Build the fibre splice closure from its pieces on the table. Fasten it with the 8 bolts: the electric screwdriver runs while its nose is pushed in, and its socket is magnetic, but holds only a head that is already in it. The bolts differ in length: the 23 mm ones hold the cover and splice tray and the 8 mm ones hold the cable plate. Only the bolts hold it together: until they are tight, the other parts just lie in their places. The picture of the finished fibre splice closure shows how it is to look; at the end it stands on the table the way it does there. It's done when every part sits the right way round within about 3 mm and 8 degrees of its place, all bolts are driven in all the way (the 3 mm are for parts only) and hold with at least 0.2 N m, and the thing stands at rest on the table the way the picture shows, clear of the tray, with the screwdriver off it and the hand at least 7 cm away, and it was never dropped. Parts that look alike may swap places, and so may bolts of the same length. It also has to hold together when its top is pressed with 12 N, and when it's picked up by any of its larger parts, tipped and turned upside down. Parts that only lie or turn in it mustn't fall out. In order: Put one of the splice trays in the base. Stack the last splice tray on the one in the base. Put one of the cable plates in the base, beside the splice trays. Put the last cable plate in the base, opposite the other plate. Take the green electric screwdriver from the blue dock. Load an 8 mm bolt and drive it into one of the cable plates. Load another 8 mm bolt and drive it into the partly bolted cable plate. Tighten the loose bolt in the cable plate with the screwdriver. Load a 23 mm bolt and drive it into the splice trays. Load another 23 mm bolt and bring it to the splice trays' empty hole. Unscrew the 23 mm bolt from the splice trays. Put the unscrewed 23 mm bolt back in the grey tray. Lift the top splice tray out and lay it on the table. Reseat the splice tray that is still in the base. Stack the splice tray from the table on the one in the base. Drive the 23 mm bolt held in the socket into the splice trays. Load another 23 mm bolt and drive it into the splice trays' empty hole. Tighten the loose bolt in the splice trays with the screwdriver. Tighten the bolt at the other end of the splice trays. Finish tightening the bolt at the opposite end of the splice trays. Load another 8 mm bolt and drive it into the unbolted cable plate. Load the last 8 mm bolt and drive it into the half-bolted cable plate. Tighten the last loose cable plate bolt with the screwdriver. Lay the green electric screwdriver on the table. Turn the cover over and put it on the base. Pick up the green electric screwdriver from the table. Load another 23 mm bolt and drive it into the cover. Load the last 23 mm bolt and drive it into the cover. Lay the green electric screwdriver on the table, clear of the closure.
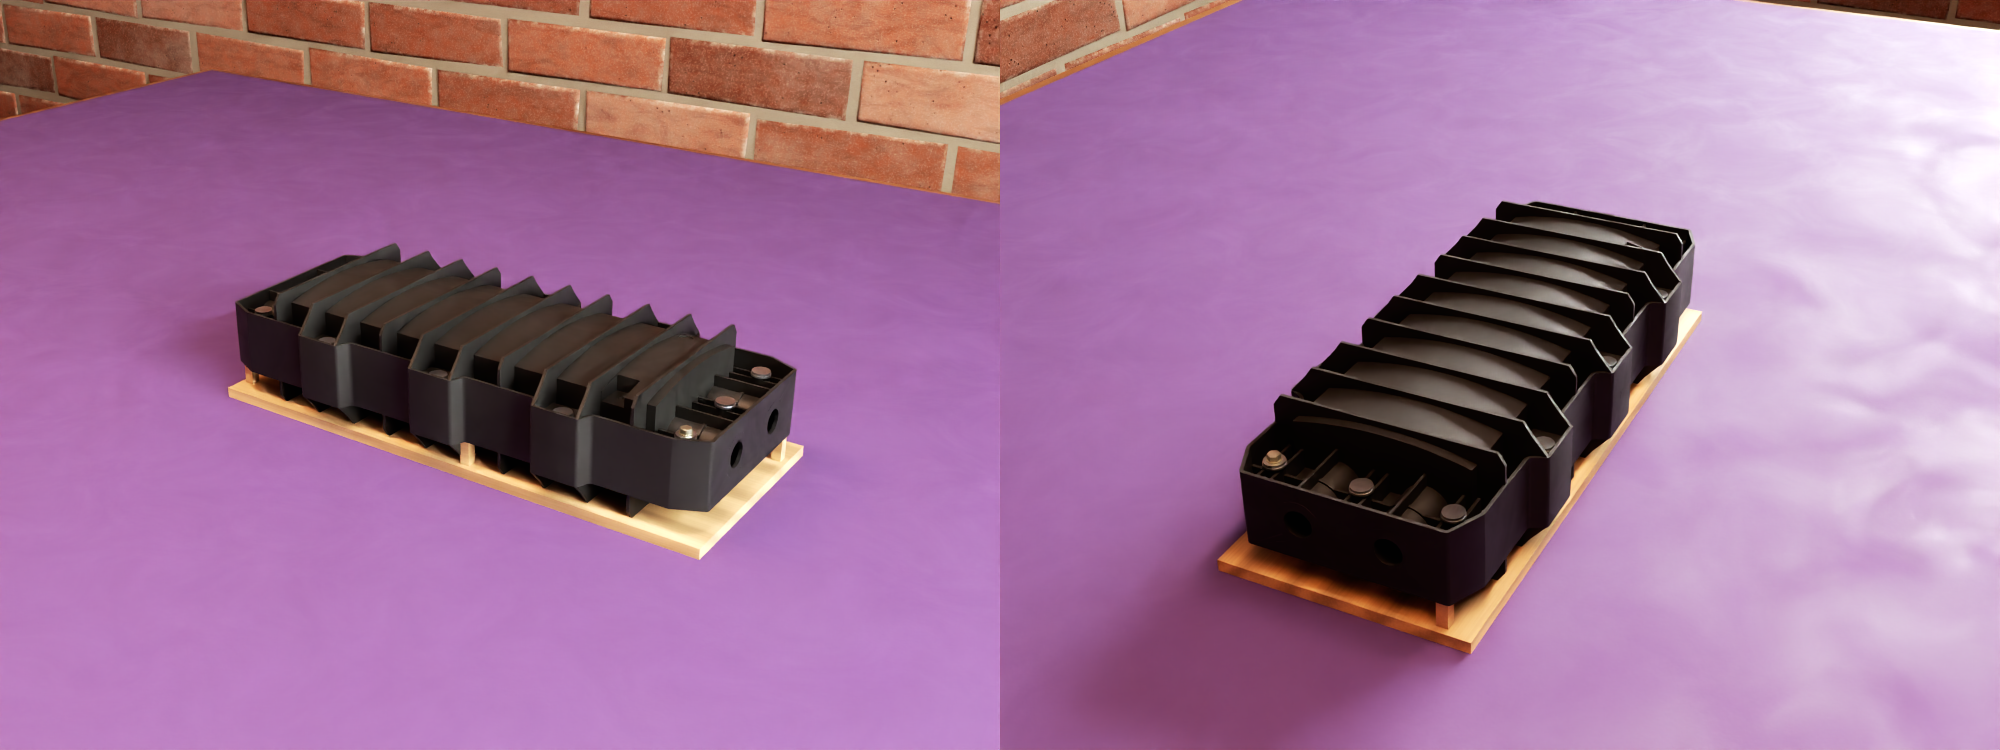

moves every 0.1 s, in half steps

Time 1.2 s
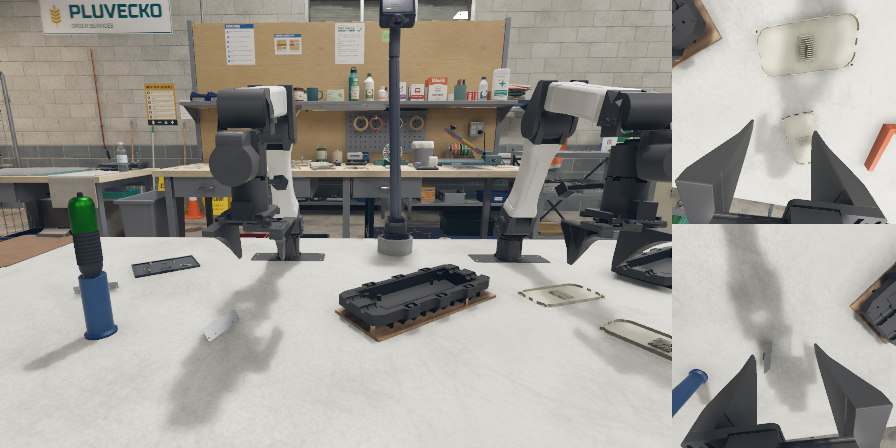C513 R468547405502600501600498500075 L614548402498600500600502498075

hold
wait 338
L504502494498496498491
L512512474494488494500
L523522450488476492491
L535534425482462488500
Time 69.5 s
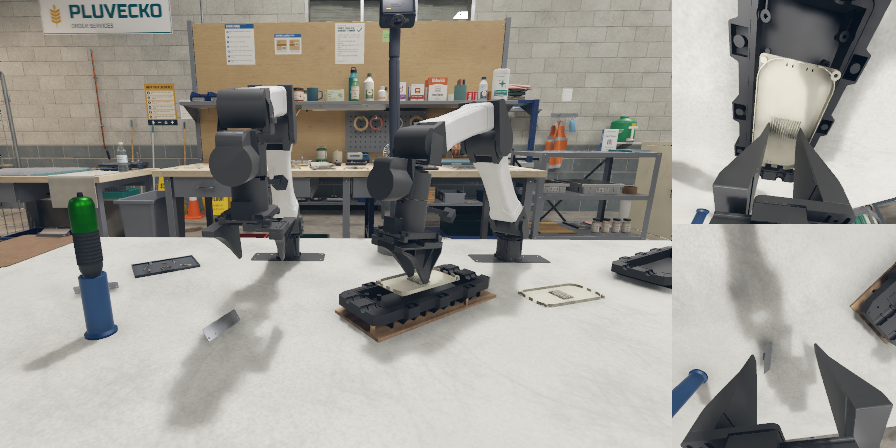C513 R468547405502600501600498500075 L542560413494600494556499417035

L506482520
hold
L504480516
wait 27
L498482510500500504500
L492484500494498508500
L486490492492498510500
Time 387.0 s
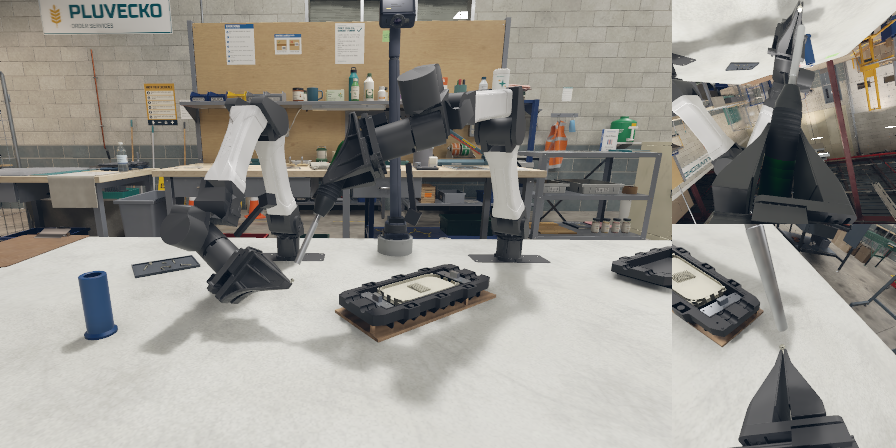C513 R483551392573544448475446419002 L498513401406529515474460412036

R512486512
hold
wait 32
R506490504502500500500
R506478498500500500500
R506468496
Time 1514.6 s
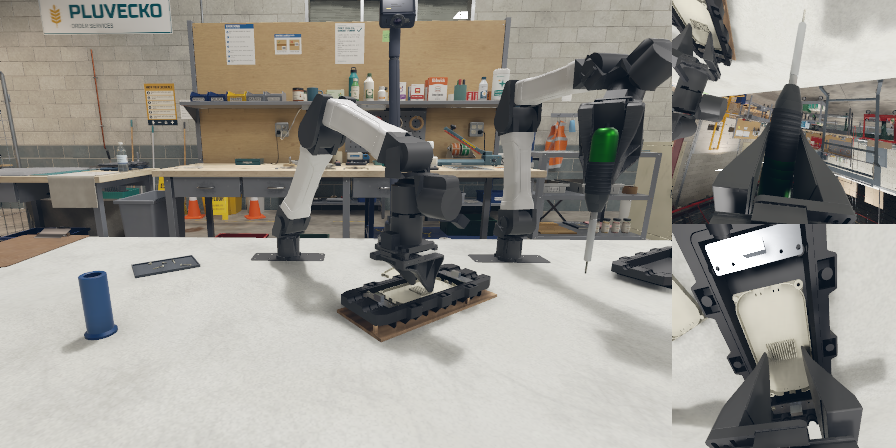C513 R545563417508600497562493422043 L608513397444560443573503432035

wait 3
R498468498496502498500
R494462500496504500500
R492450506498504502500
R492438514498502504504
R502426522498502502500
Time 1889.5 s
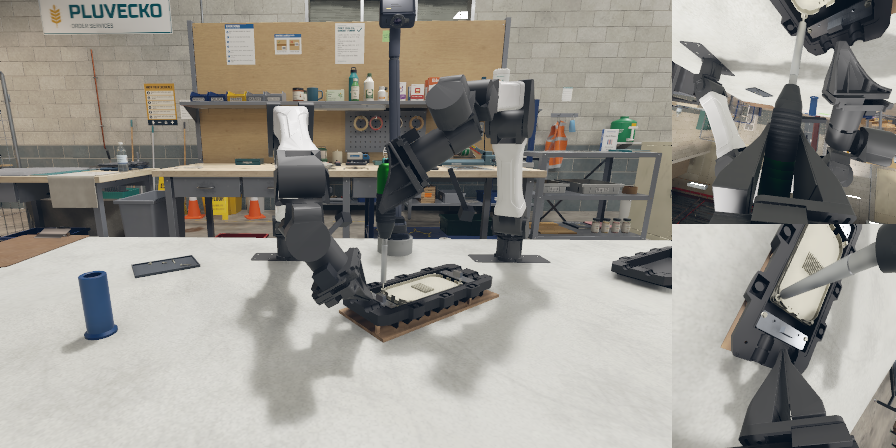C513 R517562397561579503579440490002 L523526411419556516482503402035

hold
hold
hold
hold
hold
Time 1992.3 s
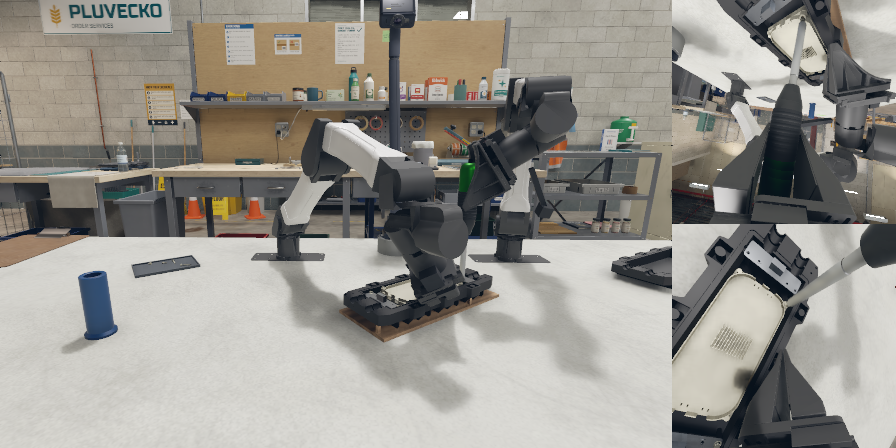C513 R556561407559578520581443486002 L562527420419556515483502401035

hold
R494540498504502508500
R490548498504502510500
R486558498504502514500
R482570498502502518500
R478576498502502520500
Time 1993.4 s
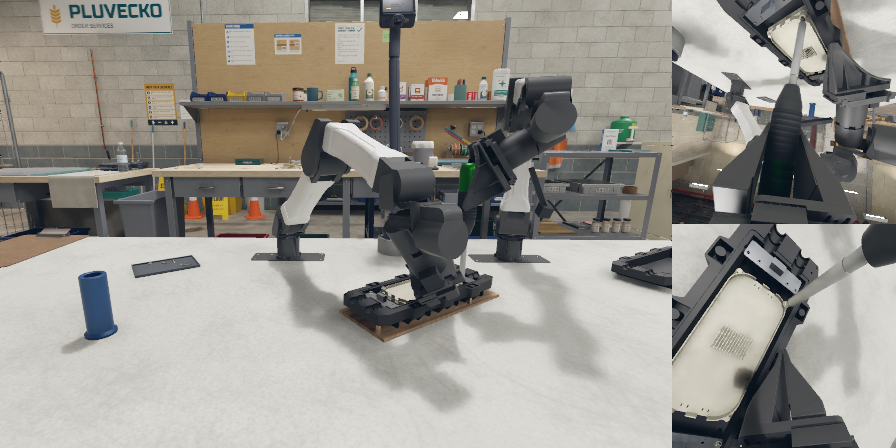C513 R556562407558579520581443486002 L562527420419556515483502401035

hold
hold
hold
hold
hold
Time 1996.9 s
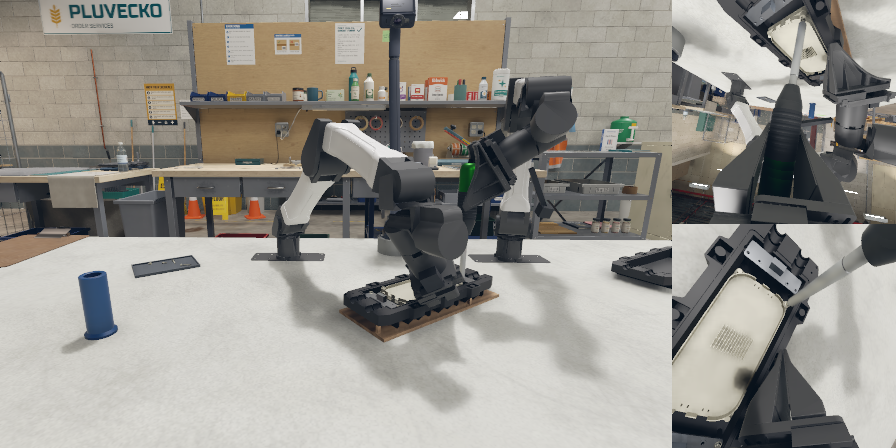C513 R556562407558579520581444486002 L562527420419556515483502401035

hold
hold
hold
hold
hold
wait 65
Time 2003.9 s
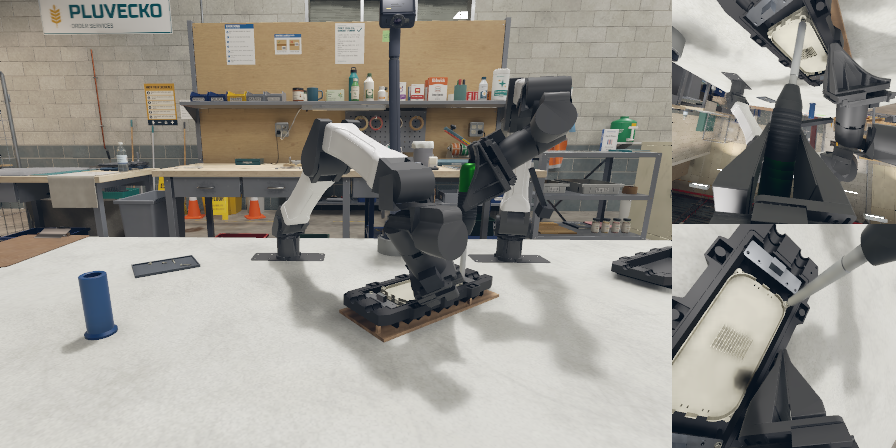C513 R556562407558579520581443486002 L562527420419556515483502401035

hold
hold
hold
hold
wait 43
L484462500490504518500
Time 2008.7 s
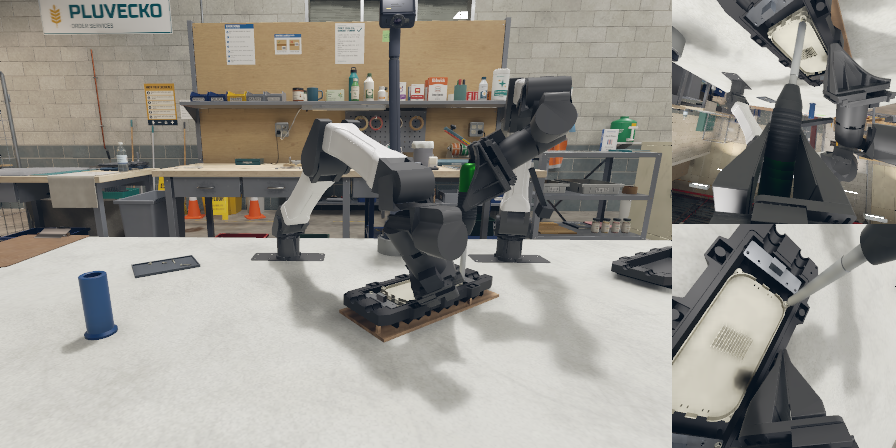C513 R556562407559578520581443485002 L562527420419556515483502401035

L480460502490508520500
L480462500492506518500
L484466498492504514500
L486468496
L488468496
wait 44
L486470496490504514500
L486470496488506514500
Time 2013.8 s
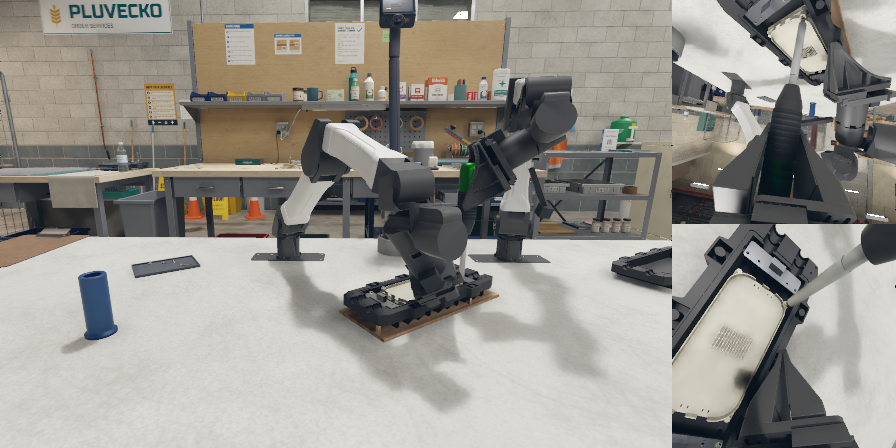C513 R556562407559578520581443485002 L562527420418556515483502402035

L486470498490506514500
L486470498492504512500
L488470498494502512500
hold
L488470498
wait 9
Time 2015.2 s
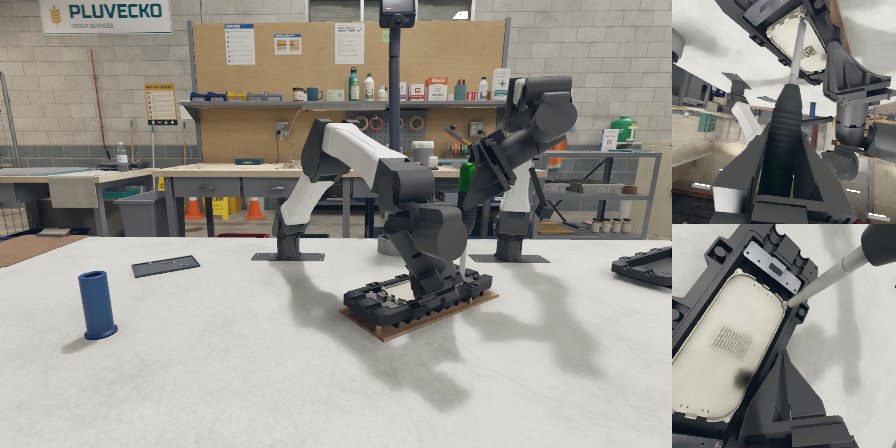C513 R556562407559578520581443485002 L562527420418556515482501402035

hold
hold
hold
hold
hold
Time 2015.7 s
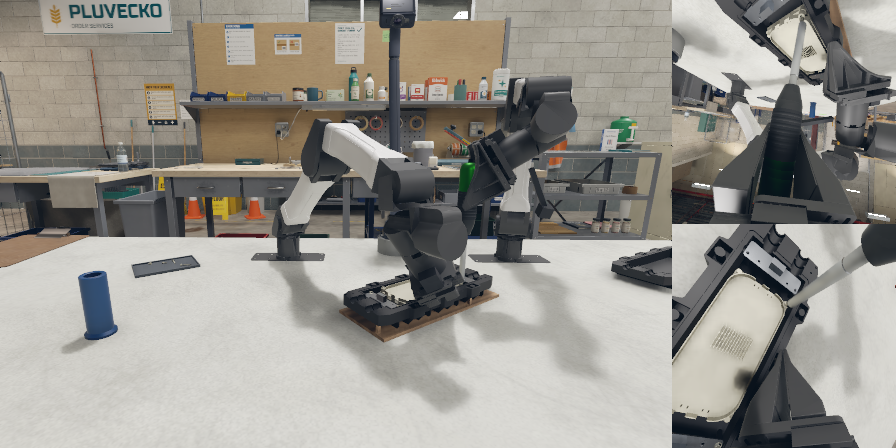C513 R556562407559578520581443485002 L562527420418556515482501402035

hold
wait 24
L488474498496502512500
L486484494500502510500
L486492492502502510500
L484496492504502510500
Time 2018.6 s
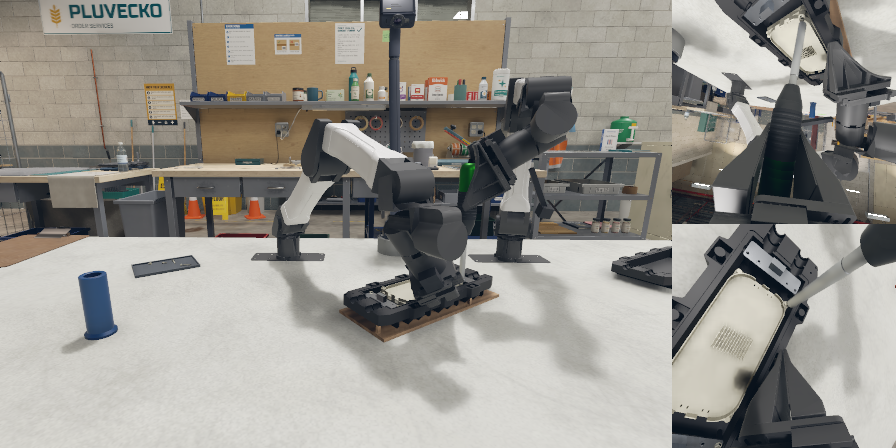C513 R556562407559578520581443485002 L562527420419556516482501402035

L486500492504502508500
L488500494504502508500
L490498496502502506500
hold
L490498496
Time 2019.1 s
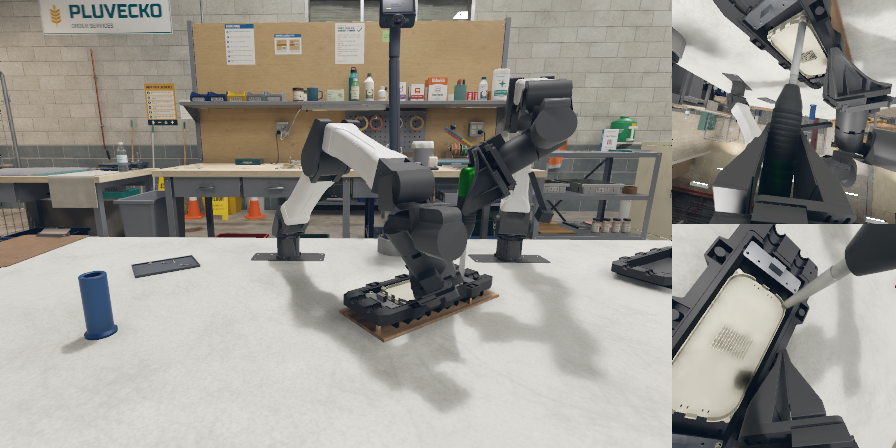C513 R556562407559578520581443485002 L562529419419556517482504402035

hold
hold
hold
hold
hold
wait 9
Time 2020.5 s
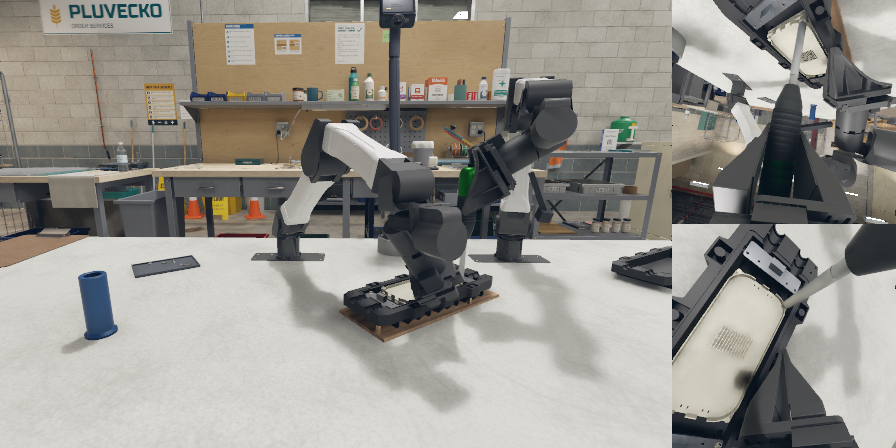C513 R556562407559578520581443485002 L562529419419556517482504402035

hold
hold
hold
hold
hold
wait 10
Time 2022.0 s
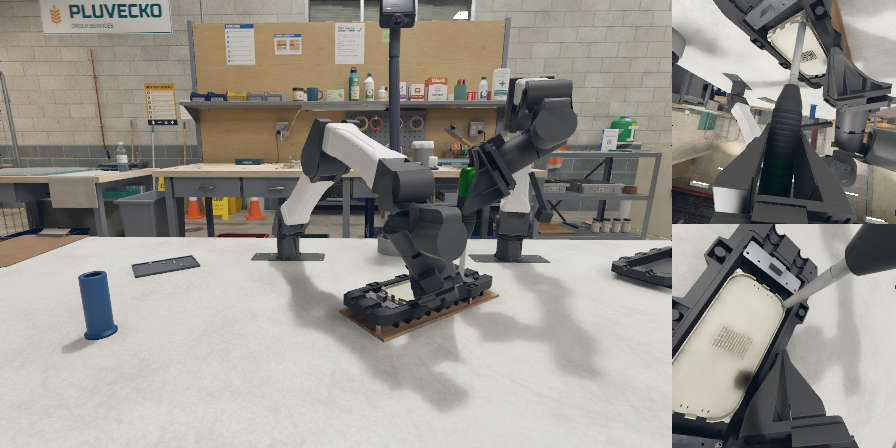C513 R556562407559578521581443485002 L562529419419556517482504402035

hold
hold
hold
hold
hold
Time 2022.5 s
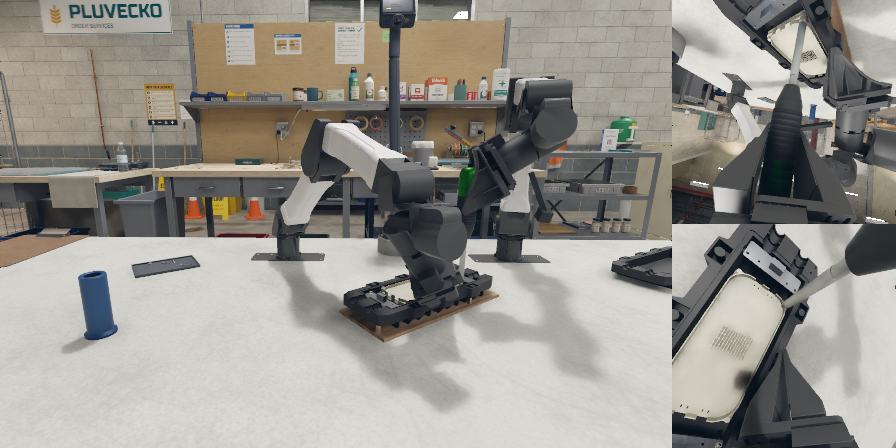C513 R556562407559578521581443485002 L562529419419556517482504402035

hold
hold
hold
hold
hold
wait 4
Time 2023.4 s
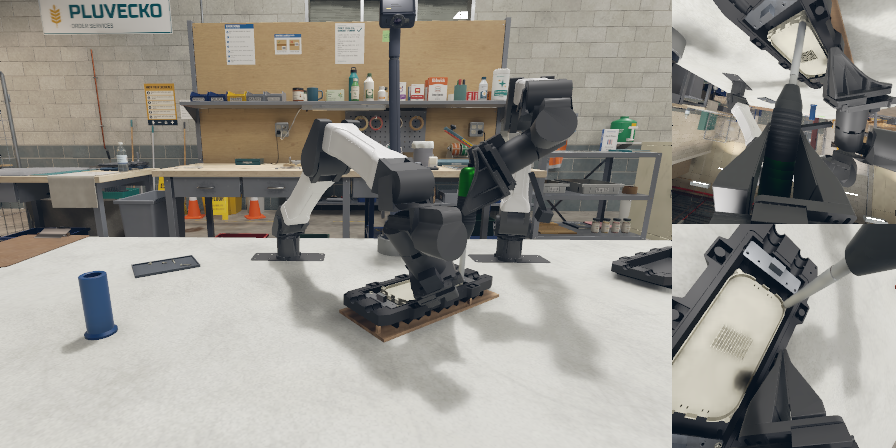C513 R556562407559578521581443485002 L562529419419556517482504402035

hold
L494502496502500504500
L498512496504500500500
L502524496506500494500
L506534496508500492500
L510542496508500488500
L514546498510500486500
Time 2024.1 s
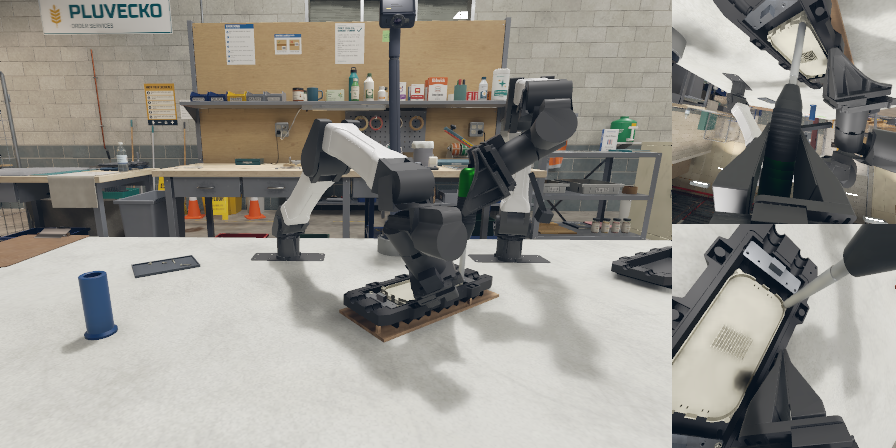C513 R556562407559578521581443485002 L562529419419556517482504402035

L514548498510500484500
L514550498
hold
hold
hold
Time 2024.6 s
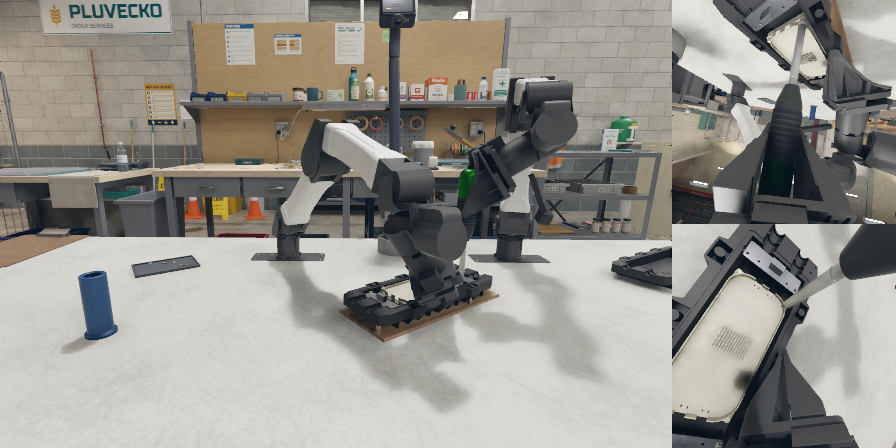C513 R556562407559578521581443485002 L562530419419556518482505402035

hold
L516548498
hold
L514548498
hold
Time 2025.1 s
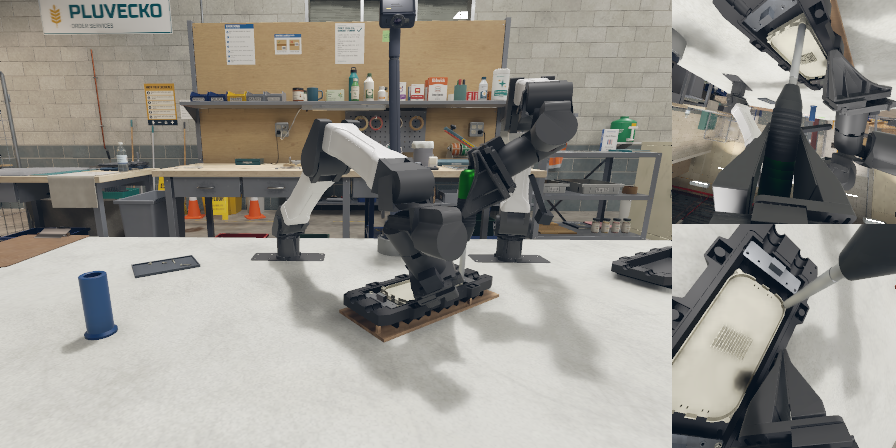C513 R556562407559578521581443485002 L562530419419556518482505402035

hold
L514548500
hold
hold
L514548500510498484500
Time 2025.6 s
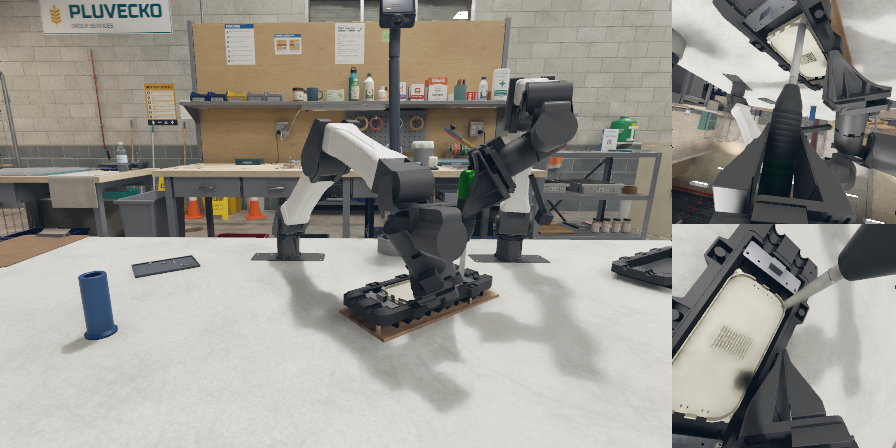C513 R556562407559578521581443485002 L562530419419556518482505402035

hold
hold
L516550498
hold
hold
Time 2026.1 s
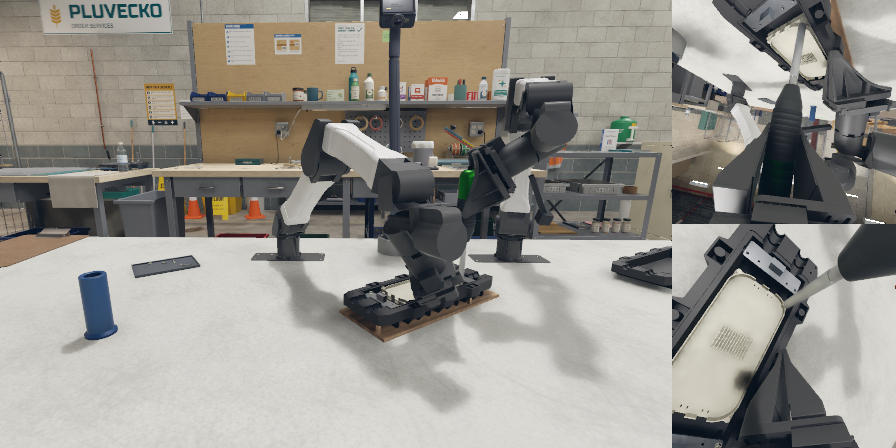C513 R556562407559578521581443485002 L562530419419556518482505402035

hold
hold
hold
hold
L514550500
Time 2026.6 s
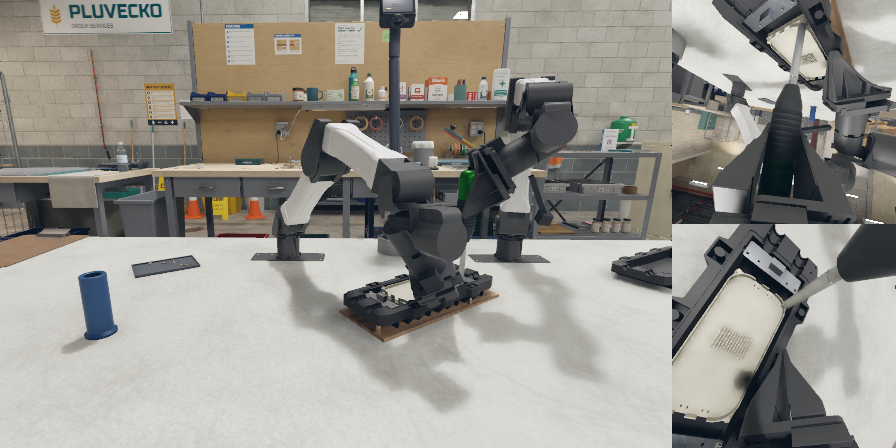C513 R556562407559578521581443485002 L562530419419556518482505402035

hold
hold
hold
hold
hold
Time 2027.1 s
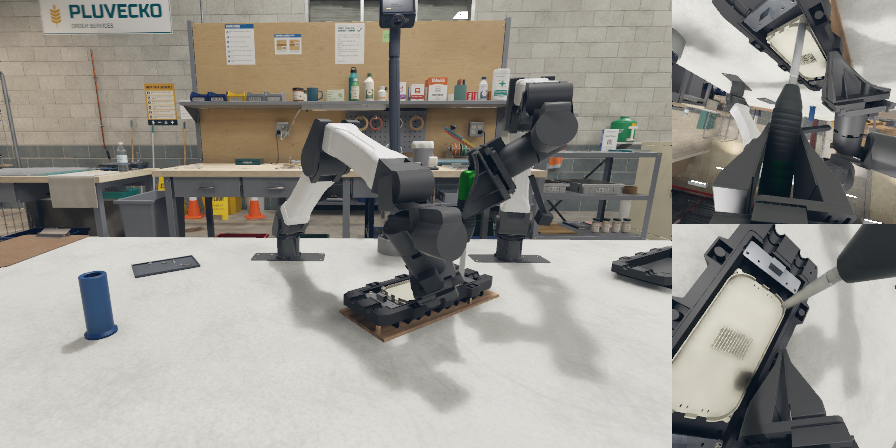C513 R556562407559578521581443485002 L562530419419556518482506402035

L514550500
hold
hold
hold
hold
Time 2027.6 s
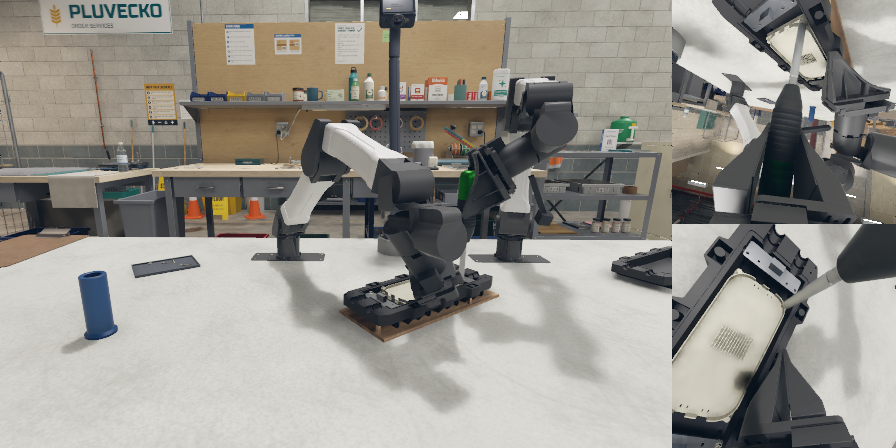C513 R556562407559578521581443485002 L562530419419556518482506402035

L514552500510500484500
hold
hold
hold
hold
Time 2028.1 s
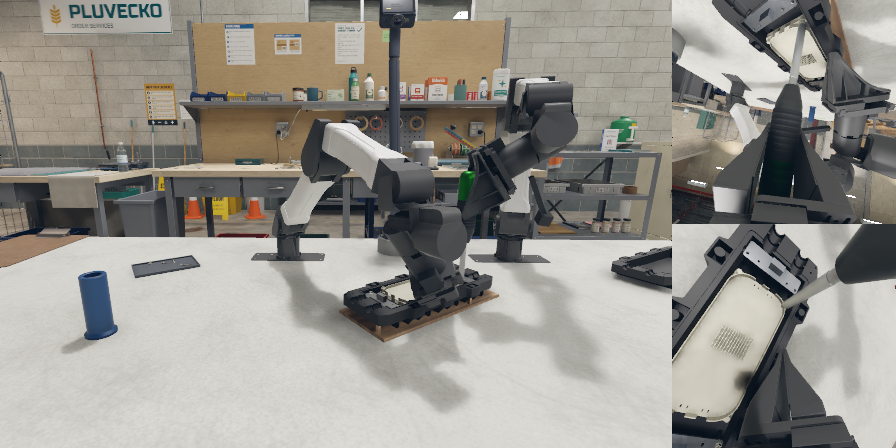C513 R556562407559578521581443485002 L561531419419557518482506402035

hold
hold
hold
hold
hold
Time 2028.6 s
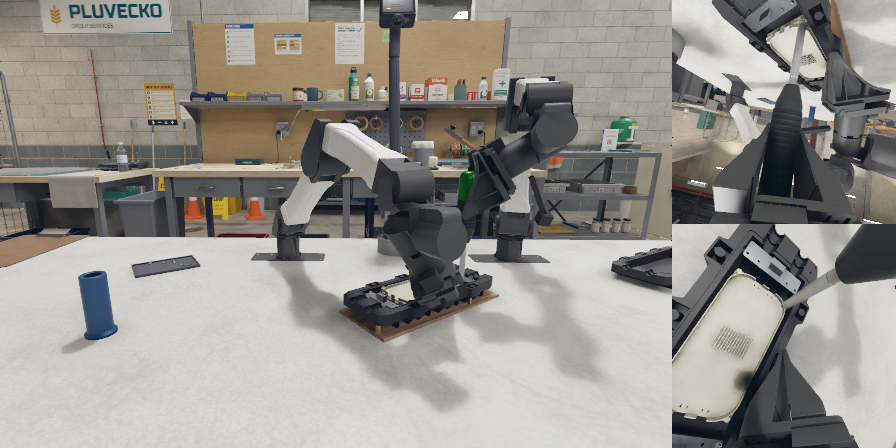C513 R556562407559578521581443485002 L561531419419557518482506402035

hold
hold
R478574496
hold
hold
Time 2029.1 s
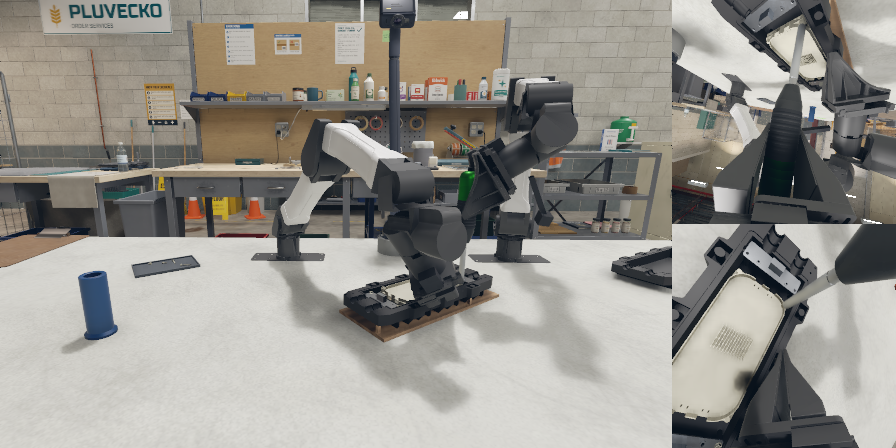C513 R556562407559578521581443485002 L561531419419556518482506402035

hold
hold
hold
hold
hold
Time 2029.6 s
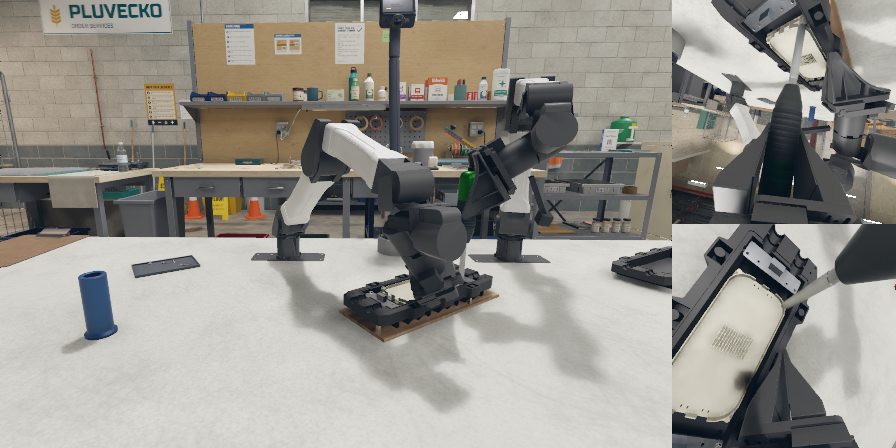C513 R556562407559578521581443485002 L561531419419556518482506402035

hold
hold
hold
hold
hold
hold
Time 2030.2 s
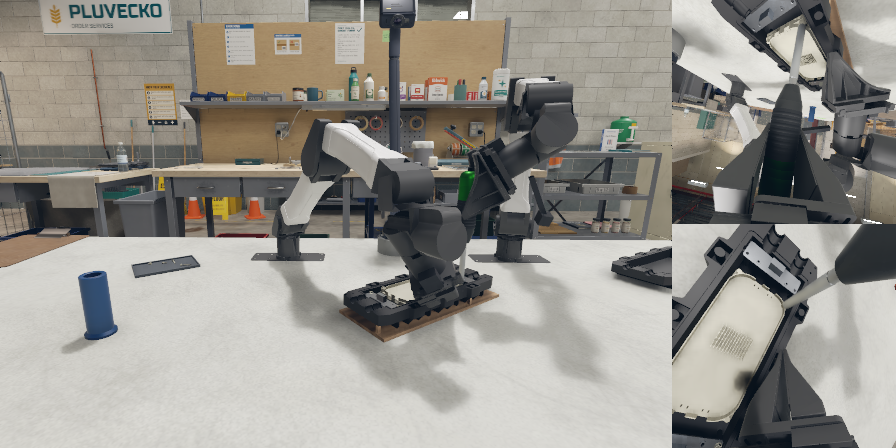C513 R556562407559578521581443485002 L561531419419556518482506402035

hold
hold
hold
hold
hold
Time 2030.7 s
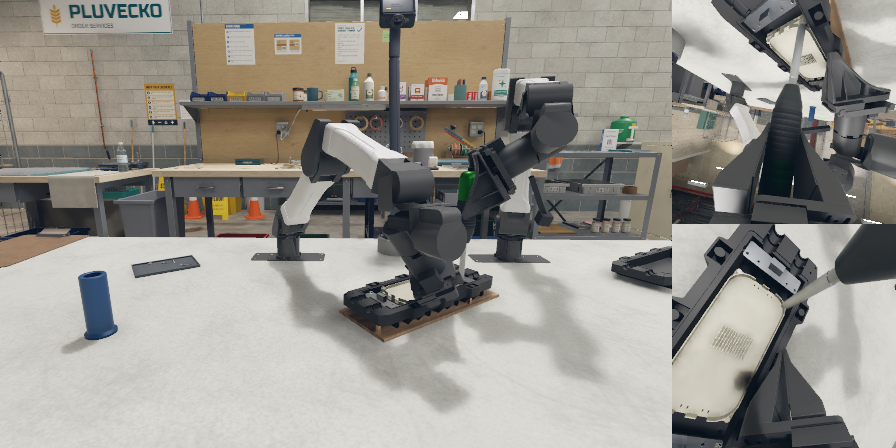C513 R556562407559578521581443485002 L561531419419556518482506402035

hold
hold
L514544500508500486500
L508528500504500492500
L502506498498500498500
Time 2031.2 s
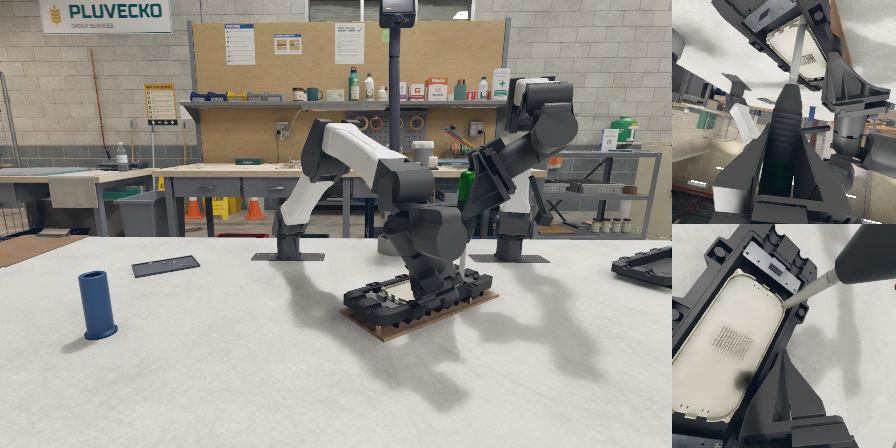C513 R556562407559578521581443485002 L561531419419556518482506402035

L496486500494500504500
L492468502490502508500
L488452504488502514500
L486442504486504518500
L484432504484504522500
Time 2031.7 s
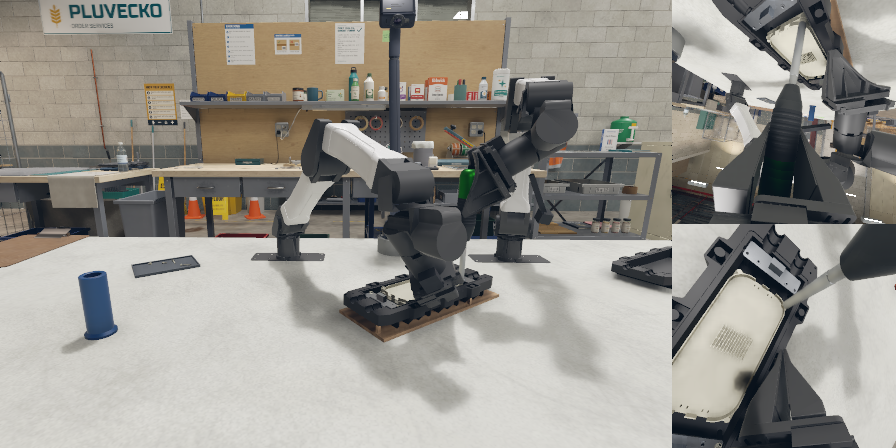C513 R556562407559578521581443485002 L562529419419556517482505402035

L482422506480504524500
L482418506478504526500
L482414508476504524500
L484416510476504522500
L488426508478504518500
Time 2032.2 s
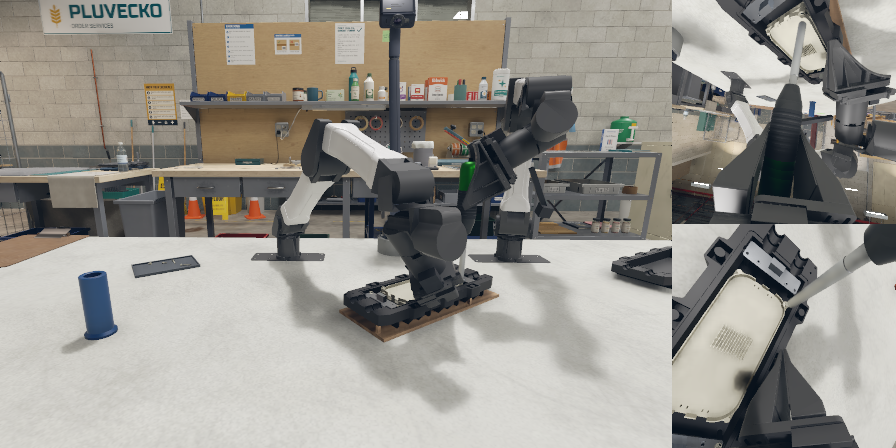C513 R556562407559578521581443485002 L562526420418555515482501402035

L488438506480504516500
L490444506
hold
hold
L490448504484502514500
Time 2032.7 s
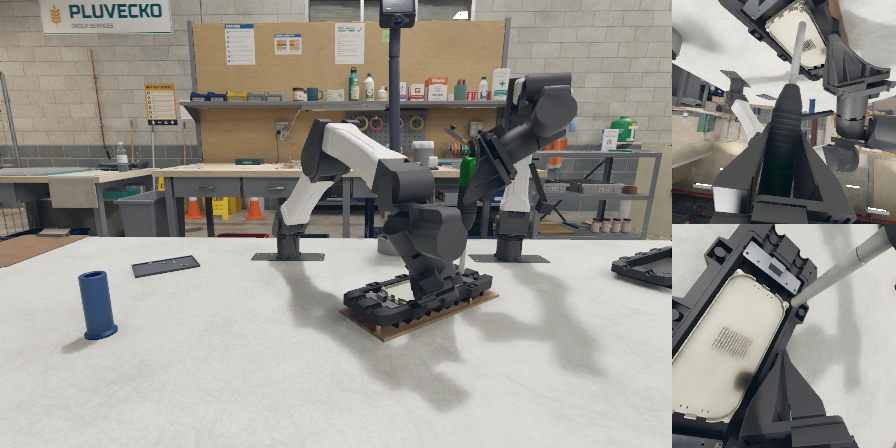C513 R556562407559578521581443485002 L562524420417555514482498402035

hold
hold
hold
hold
hold
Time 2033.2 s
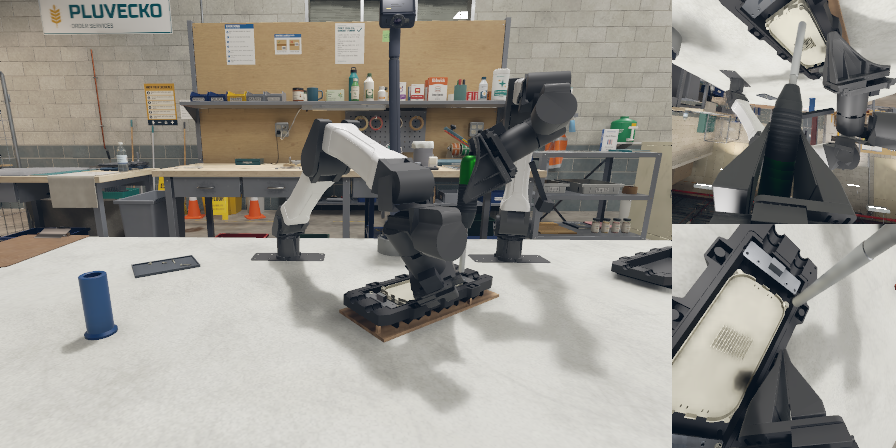C513 R556562407559578521581443485002 L562523420417555513483497402035

hold
hold
hold
hold
hold
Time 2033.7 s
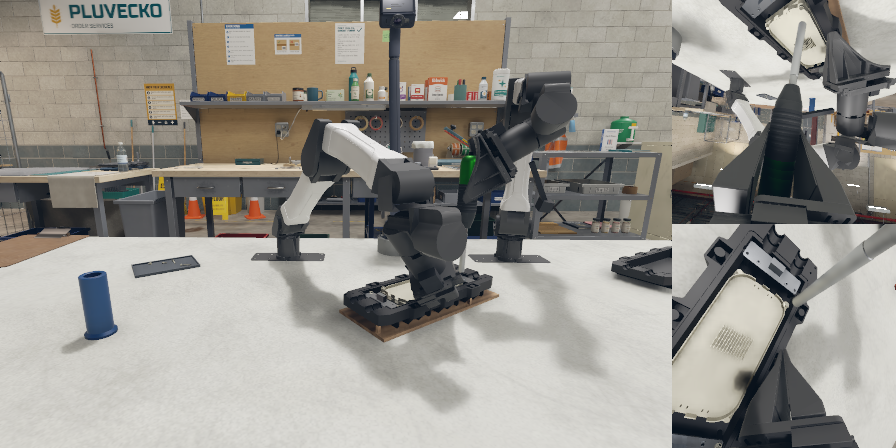C513 R556562407559578521581443485002 L562523420417555513483497402035

hold
hold
hold
hold
hold
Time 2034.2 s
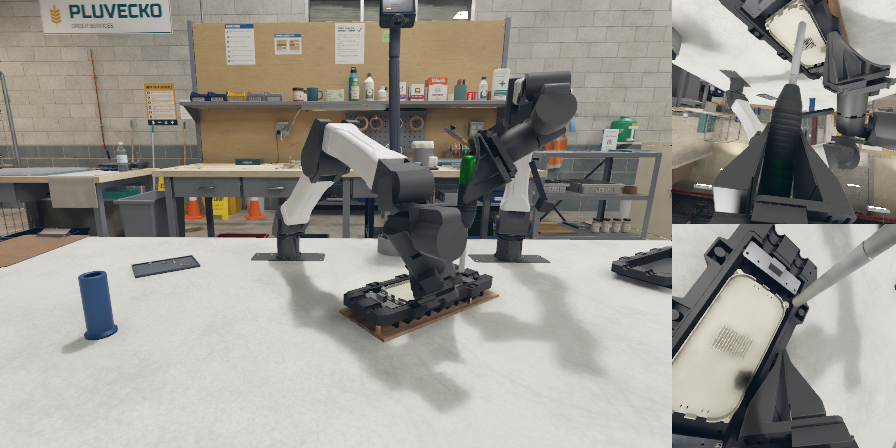C513 R556562407559578521581443485002 L562523420417555513483497402035

hold
hold
hold
hold
hold
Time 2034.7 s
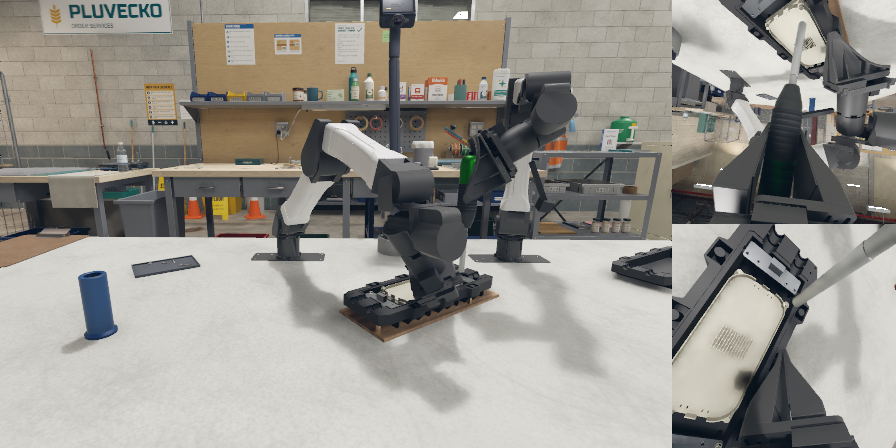C513 R556562407559578521581443485002 L562523420417555513483497402035

hold
hold
hold
hold
hold
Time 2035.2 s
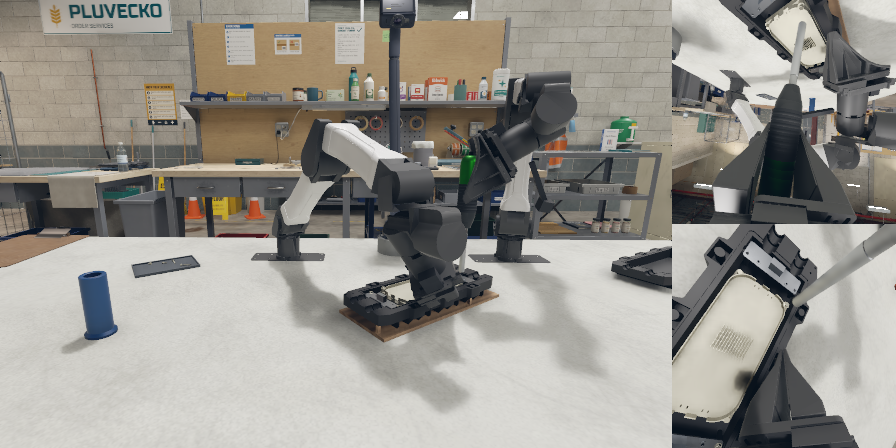C513 R556562407559578521581443485002 L562523420417555513483497402035

hold
hold
hold
hold
hold
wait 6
